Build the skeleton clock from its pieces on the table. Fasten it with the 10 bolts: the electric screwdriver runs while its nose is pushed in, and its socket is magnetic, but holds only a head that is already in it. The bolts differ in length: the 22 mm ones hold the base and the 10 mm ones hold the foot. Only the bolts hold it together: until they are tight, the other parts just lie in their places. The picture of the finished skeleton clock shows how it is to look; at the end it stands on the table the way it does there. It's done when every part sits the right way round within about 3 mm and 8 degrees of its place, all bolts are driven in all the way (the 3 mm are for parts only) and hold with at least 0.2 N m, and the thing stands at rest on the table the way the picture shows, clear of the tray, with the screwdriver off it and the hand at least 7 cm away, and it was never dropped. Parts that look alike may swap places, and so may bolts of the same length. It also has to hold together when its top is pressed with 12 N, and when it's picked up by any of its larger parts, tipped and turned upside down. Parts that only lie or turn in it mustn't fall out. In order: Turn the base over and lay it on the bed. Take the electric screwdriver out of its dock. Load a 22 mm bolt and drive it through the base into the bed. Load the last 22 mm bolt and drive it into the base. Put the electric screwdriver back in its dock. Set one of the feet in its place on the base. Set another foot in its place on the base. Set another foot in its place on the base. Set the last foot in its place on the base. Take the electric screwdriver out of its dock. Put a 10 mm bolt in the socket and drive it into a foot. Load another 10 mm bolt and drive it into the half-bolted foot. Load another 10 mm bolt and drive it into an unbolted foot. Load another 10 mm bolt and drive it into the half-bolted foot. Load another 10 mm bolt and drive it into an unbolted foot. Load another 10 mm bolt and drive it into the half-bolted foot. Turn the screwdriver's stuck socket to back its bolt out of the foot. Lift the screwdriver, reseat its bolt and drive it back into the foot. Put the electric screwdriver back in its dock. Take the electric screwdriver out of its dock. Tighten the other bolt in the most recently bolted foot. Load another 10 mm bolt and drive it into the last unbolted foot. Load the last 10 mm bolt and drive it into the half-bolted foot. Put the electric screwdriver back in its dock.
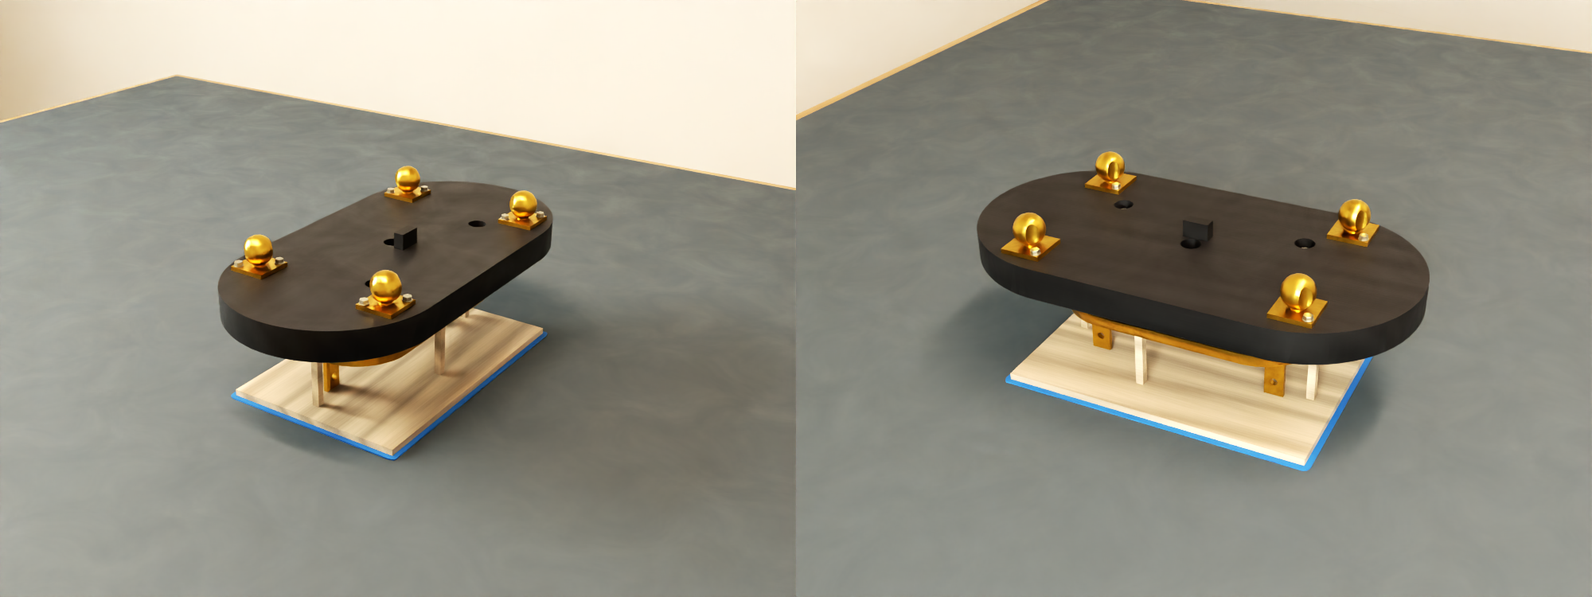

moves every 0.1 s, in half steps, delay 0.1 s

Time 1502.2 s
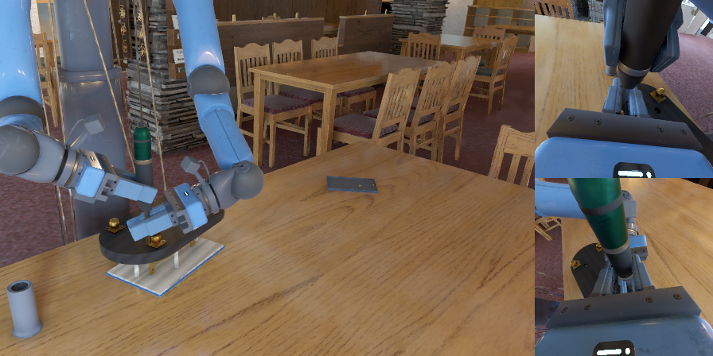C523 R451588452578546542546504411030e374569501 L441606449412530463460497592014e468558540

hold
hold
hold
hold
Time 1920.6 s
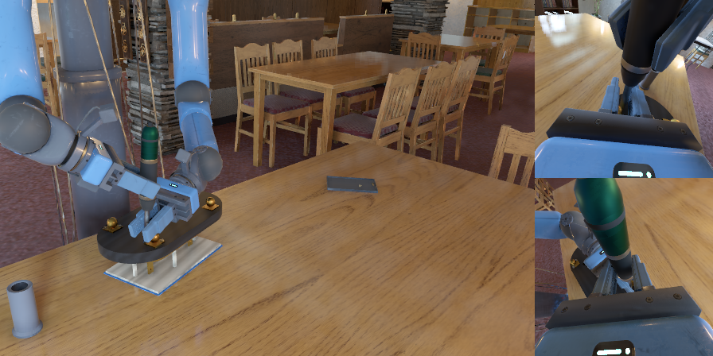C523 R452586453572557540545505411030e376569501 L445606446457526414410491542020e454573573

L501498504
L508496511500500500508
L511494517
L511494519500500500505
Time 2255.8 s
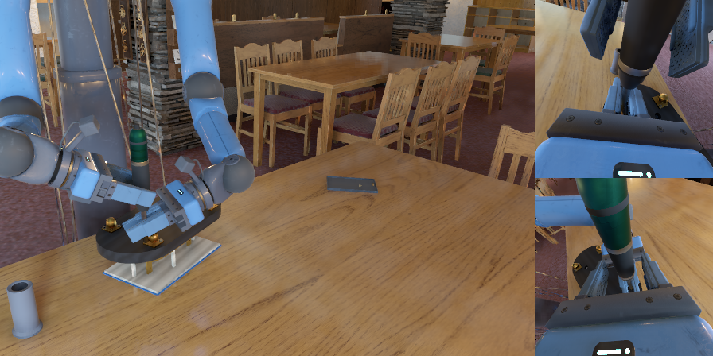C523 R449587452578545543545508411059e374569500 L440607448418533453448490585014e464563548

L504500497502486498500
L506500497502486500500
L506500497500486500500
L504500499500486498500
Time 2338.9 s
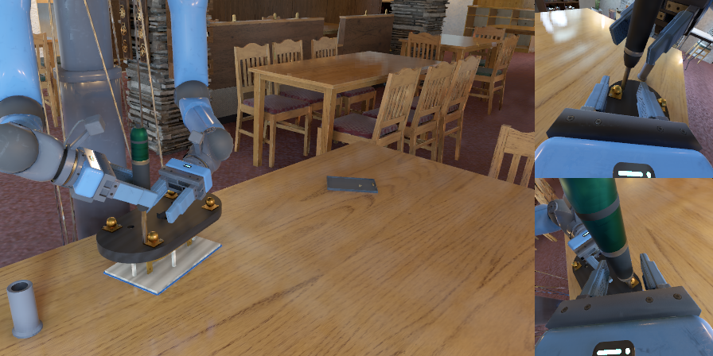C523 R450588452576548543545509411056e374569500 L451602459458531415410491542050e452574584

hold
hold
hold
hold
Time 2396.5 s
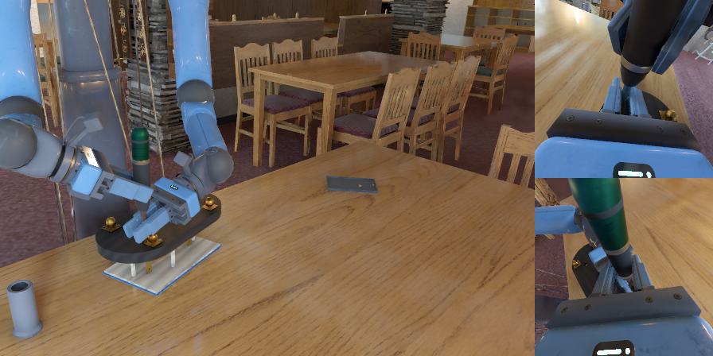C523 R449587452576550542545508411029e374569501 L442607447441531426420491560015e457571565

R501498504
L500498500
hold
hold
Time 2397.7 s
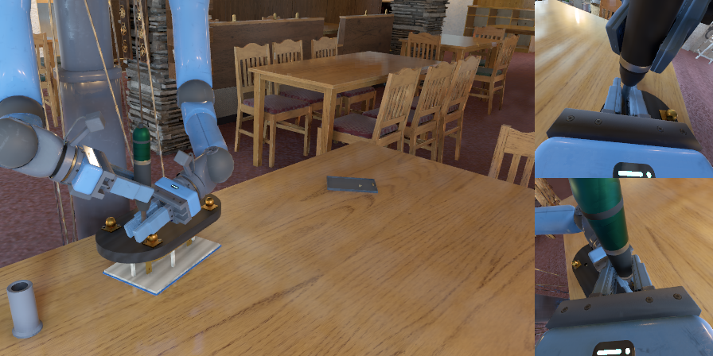C523 R449587452575550542545508411030e374569500 L442607447440531426421491560014e457571566

hold
hold
hold
hold
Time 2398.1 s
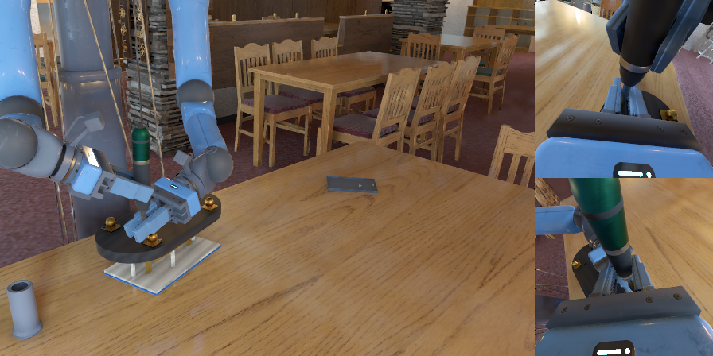C523 R449587452576550542545508411030e374569500 L442607447441531425420491560014e457571566

hold
hold
hold
hold
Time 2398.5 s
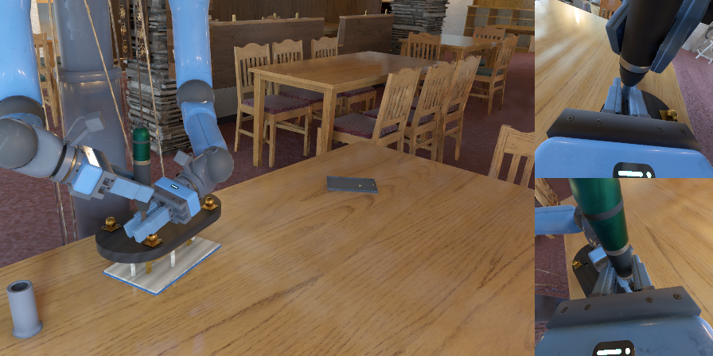C523 R449587452575550543545508411030e374569500 L442607447440531426421491560014e457571566

hold
hold
hold
hold
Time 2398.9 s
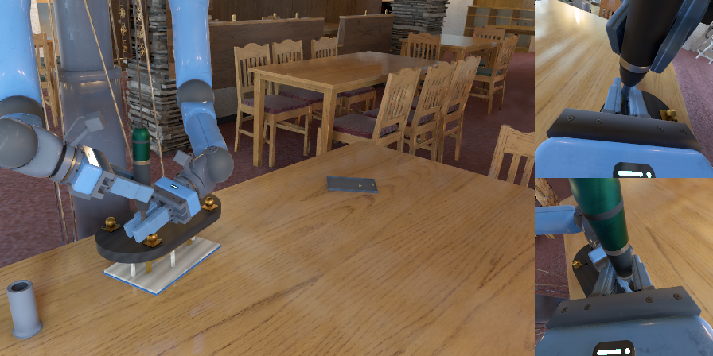C523 R449587452576550542545508411030e374569500 L442606447441531426420491560014e457571566

hold
hold
hold
hold
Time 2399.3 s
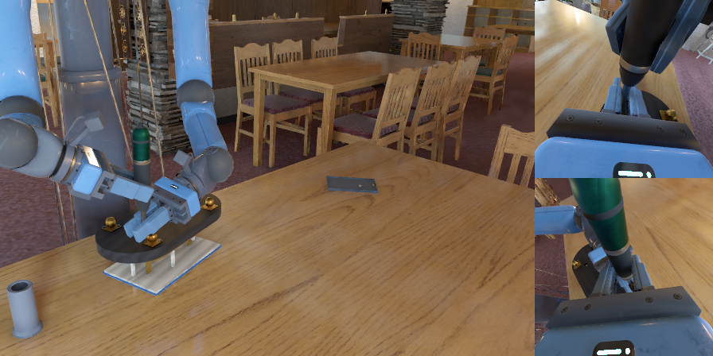C523 R449587452576550542545508411029e374569500 L442606447441531426420491560014e457571566

hold
hold
L502500498
R502500502
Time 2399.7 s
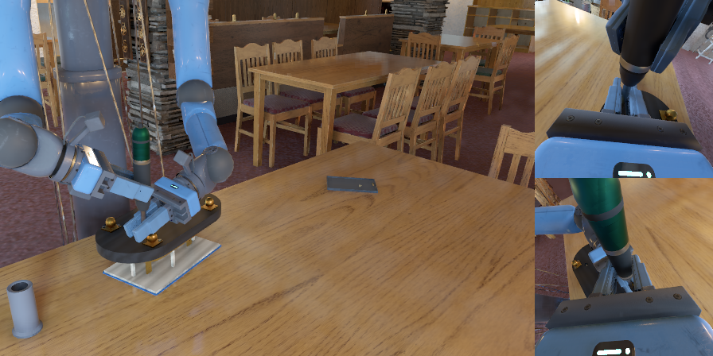C523 R449587452575550542545508411030e374569500 L442606447441531426420491560014e457571566

hold
L501498496
hold
hold
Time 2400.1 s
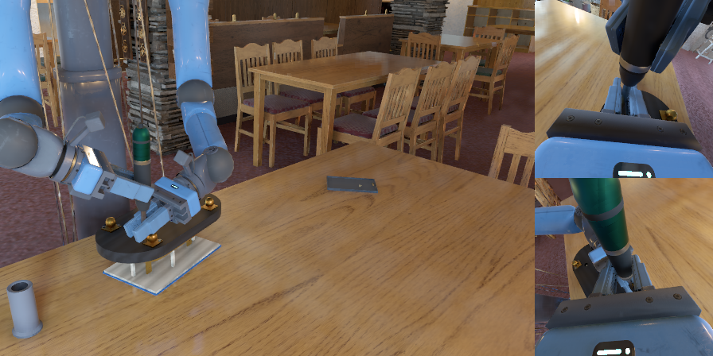C523 R449587452575550543545508411029e374569500 L442606447441531426420491560014e457571565

hold
hold
hold
hold
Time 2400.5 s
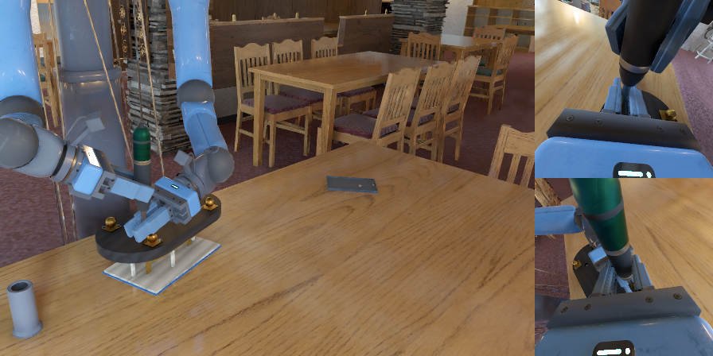C523 R449587452575550543545508411029e374569500 L442606447440531426421490560014e457571565

hold
hold
hold
hold
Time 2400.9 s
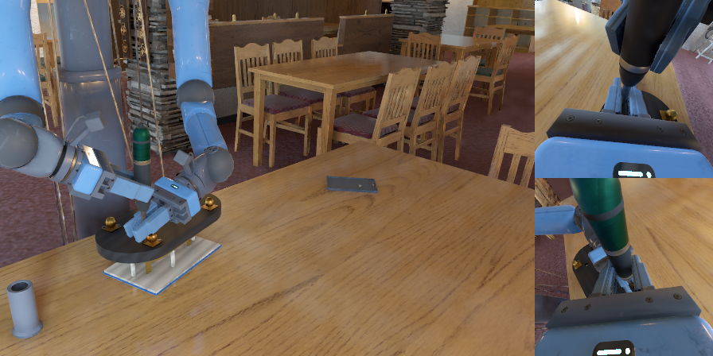C523 R449587452575550542545508411030e374569500 L442606447441531426420491560014e457571566

hold
hold
R501500504
hold
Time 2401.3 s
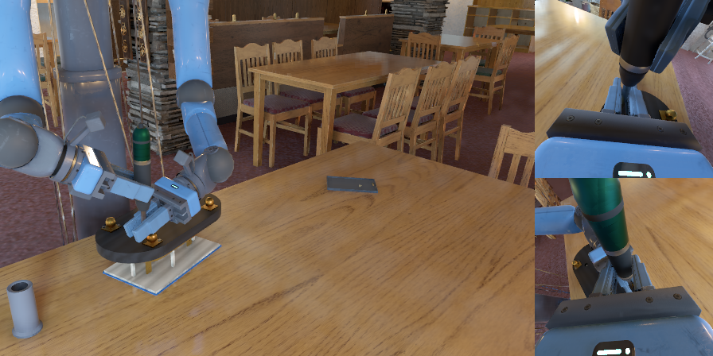C523 R449587452575550543545508411030e374569500 L442606447441531426420491560014e457571565

hold
hold
hold
hold
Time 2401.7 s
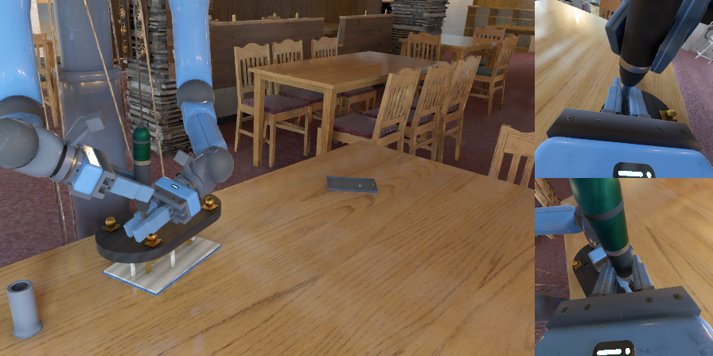C523 R449587452575550543545508411029e374569500 L442606447440531426421490560014e457571565

hold
hold
hold
hold
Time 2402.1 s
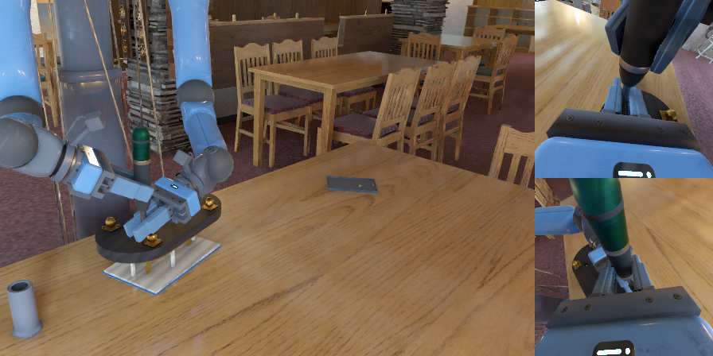C523 R449587452576550542545508411030e374569500 L442606447441531426420491560014e457571565

hold
hold
L503500495
R502502502
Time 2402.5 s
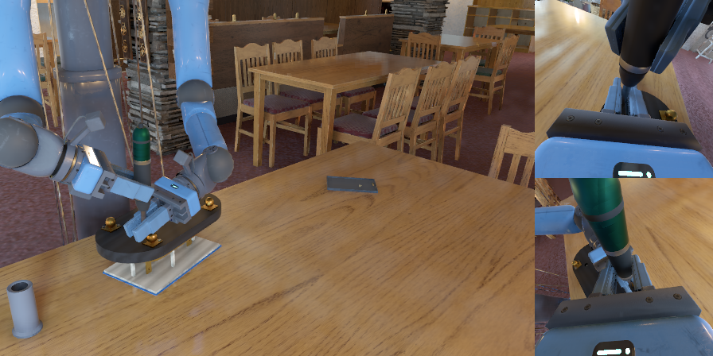C523 R449587452575550543545508411030e374569500 L442606447440531426421491560014e457571565

hold
hold
hold
hold
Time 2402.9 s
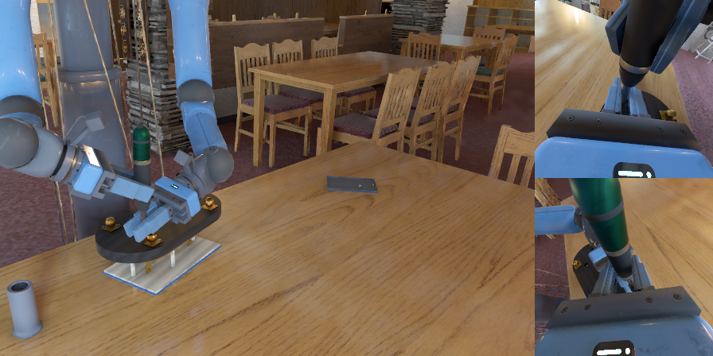C523 R449587452575550543545509411030e374569500 L442606447440531426421490560014e457571565

hold
hold
hold
R502502502
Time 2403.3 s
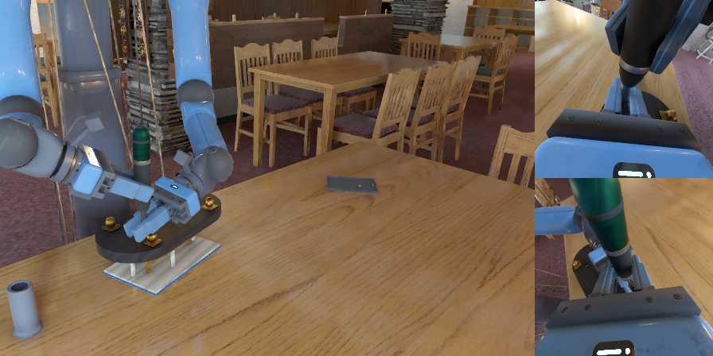C523 R449587452575550542545508411029e374569500 L442606447441531426420491560014e457571565

hold
hold
hold
hold
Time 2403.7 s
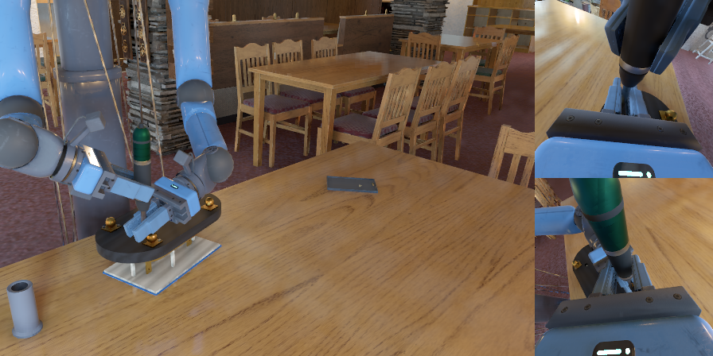C523 R449587452575550543545508411029e374569500 L442606447440531426421491560014e457571565

hold
hold
hold
hold
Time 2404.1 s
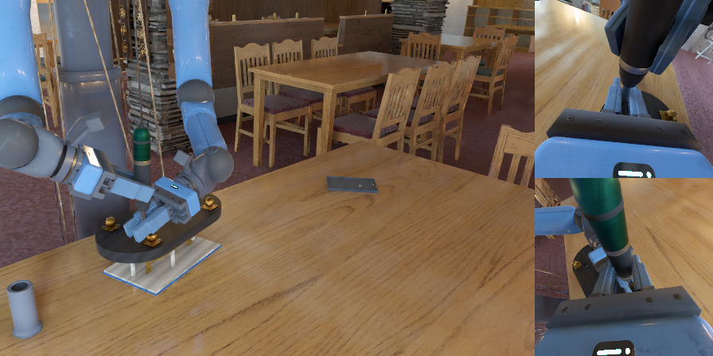C523 R449587452576550543545508411030e374569500 L442606447441531426420491560014e457571565

hold
hold
hold
hold
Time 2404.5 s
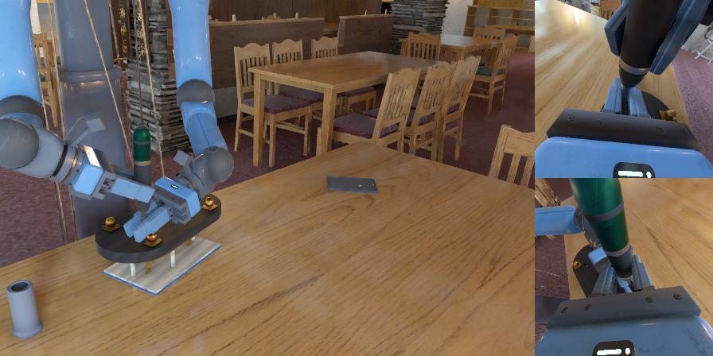C523 R450587452575550543545508411029e374569500 L442606447440531426421490560014e457571565

hold
hold
hold
hold
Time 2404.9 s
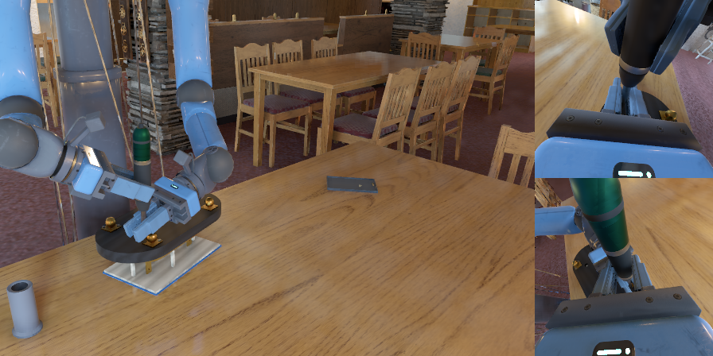C523 R449587452575550543545508411030e374569500 L442606447440531426420491560014e457571565

hold
hold
L505502495
hold
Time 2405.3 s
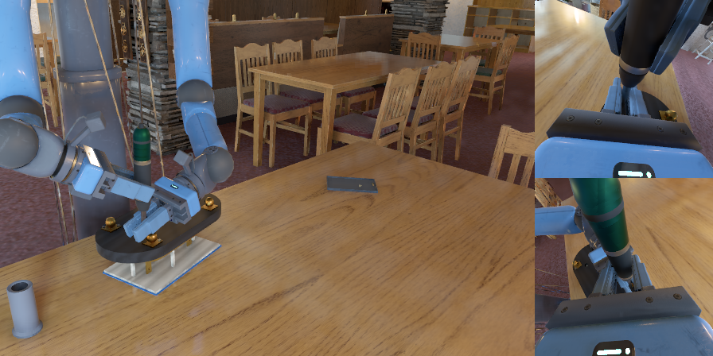C523 R450587452575550543545508411030e374569500 L442606447440531426420491560014e457571565

L507502493
hold
hold
hold
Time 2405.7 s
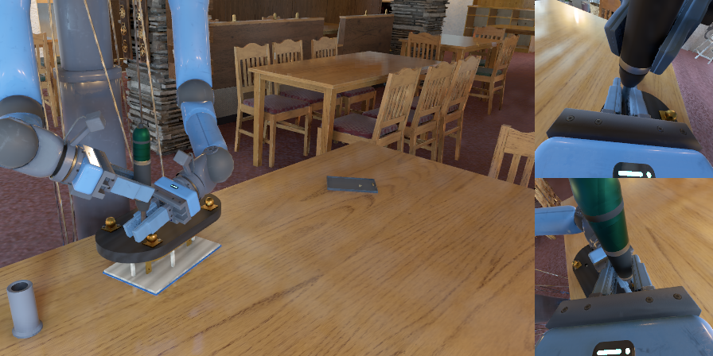C523 R449587452576550542545508411030e374569500 L442606447440531426421491560014e457571565

hold
hold
hold
hold
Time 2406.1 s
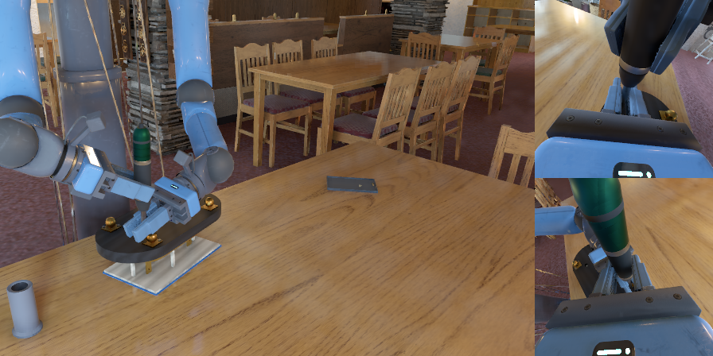C523 R450587452575550543545508411029e374569500 L442606447440531426421490560014e457571565

hold
hold
hold
hold
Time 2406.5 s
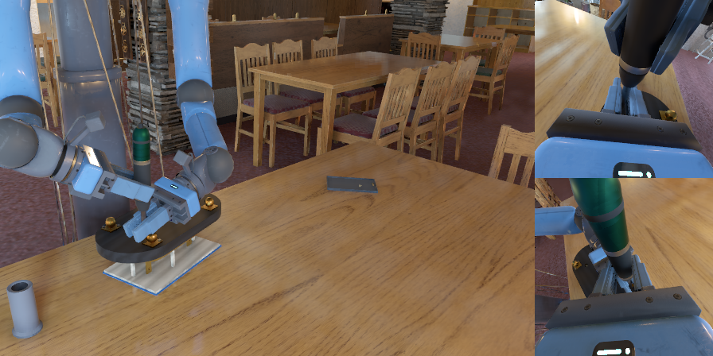C523 R449587452576550542544508411030e374569500 L442606447440531426421491560014e457571565

hold
hold
hold
hold
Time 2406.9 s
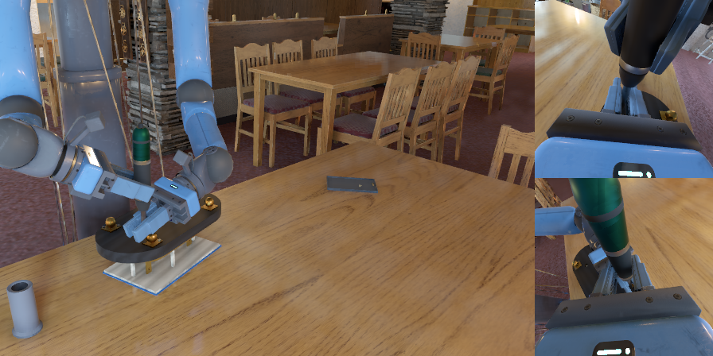C523 R449587452576550543545508411029e374569500 L442606447441531426420491560014e457571565

hold
hold
hold
hold
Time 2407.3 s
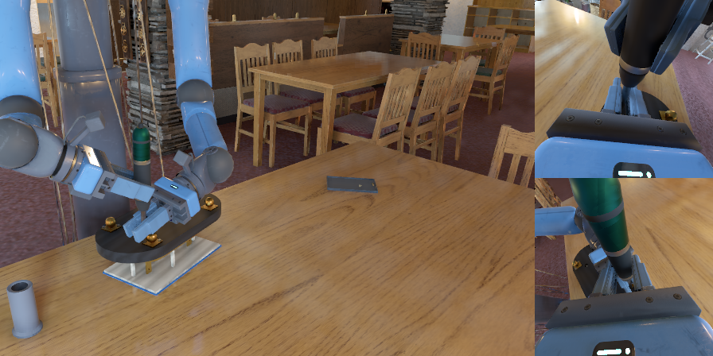C523 R450587452576550543545508411029e374569500 L442606447440531426421491560014e457571565

hold
hold
R500504502
R500504502
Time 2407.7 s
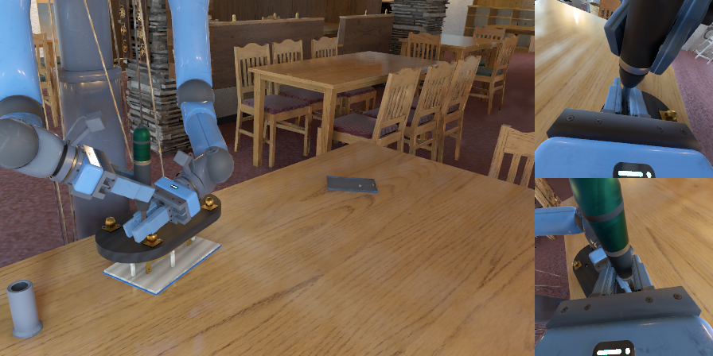C523 R450587452575550543545509411030e374569500 L442606447440531426421490560014e457571565

R500502502
hold
hold
hold
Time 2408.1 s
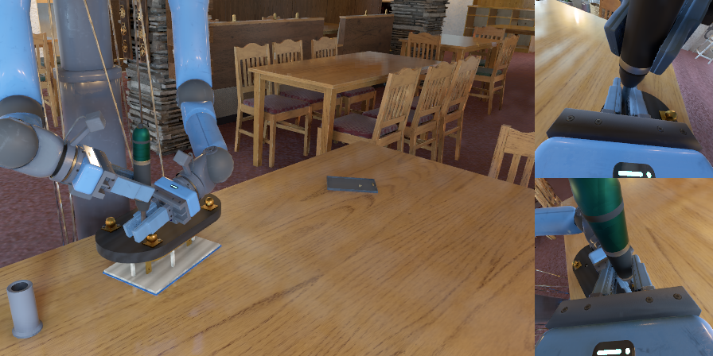C523 R450587452576550542545508411029e374569500 L442606447440531426421491560014e457571565

hold
hold
hold
hold
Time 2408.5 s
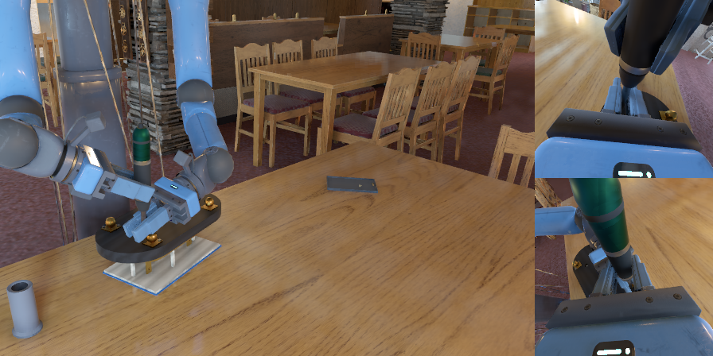C523 R450587452575550543545508411030e374569500 L442606447440531426421491560014e457571565

hold
hold
hold
hold
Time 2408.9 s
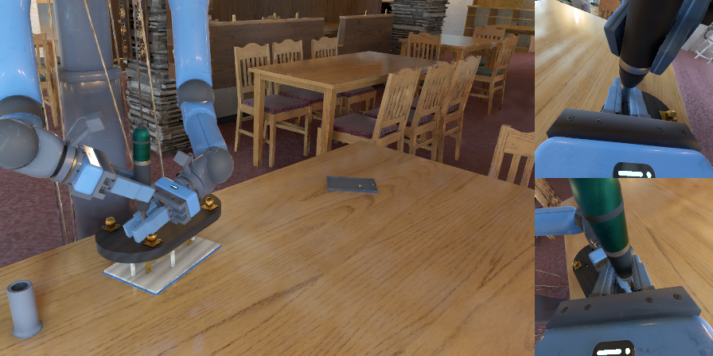C523 R450587452576550543545508411030e374569500 L442606447440531426421491560014e457571565

hold
hold
hold
hold
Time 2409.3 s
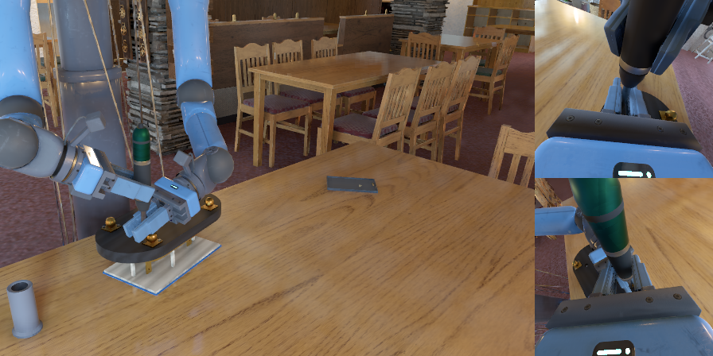C523 R450587452576550543545508411029e374569500 L442606447440531426421491560014e457571565

hold
hold
hold
hold
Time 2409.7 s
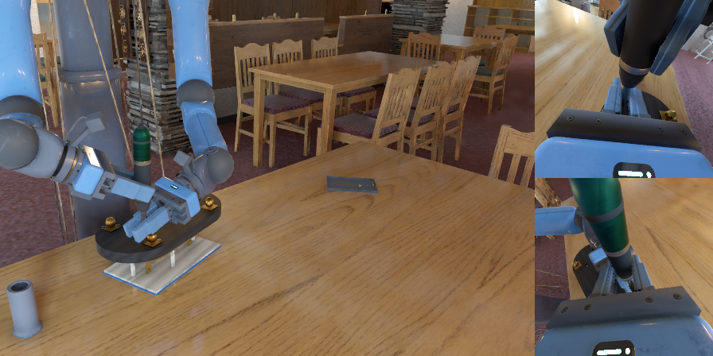C523 R450587452576550543545508411030e374569500 L442606447440531426421491560014e457571565

hold
hold
hold
hold
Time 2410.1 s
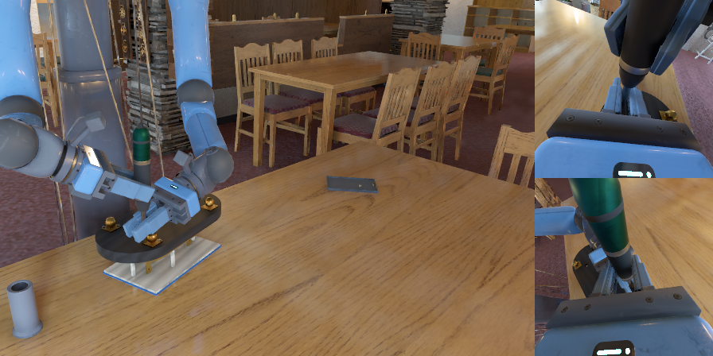C523 R450587452576550543545508411030e374569500 L442606447440531426421491560014e457571565

hold
hold
hold
hold
